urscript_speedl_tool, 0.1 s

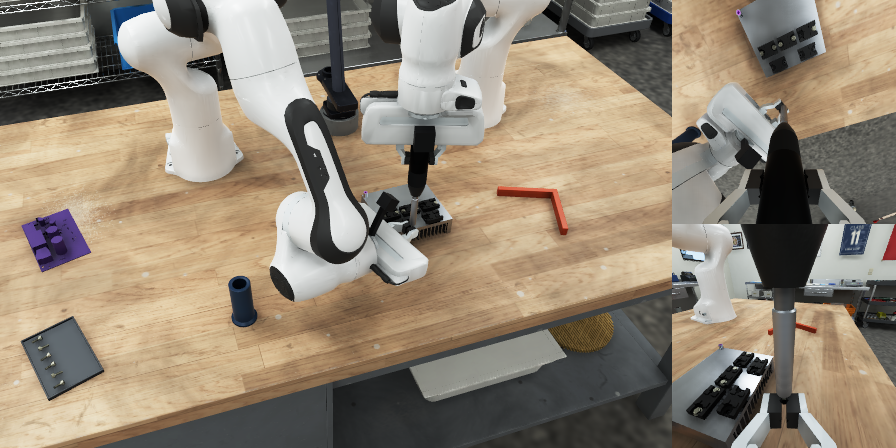R 137 811 862, 81 10 58, 58 0 -81, 4. L 144 643 867, 1 100 -4, 100 -1 -3, 33. Camera 917, 0 68 74, 100 0 0

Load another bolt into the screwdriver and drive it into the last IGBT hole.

speedl(in_tool([0.000, 0.000, 0.000, 0.00, 0.00, 0.00]), a=5) # right
rq_move(240) # right
speedl(in_tool([-0.001, -0.001, -0.008, 0.00, 0.00, 0.00]), a=5) # left
rq_move(255) # left
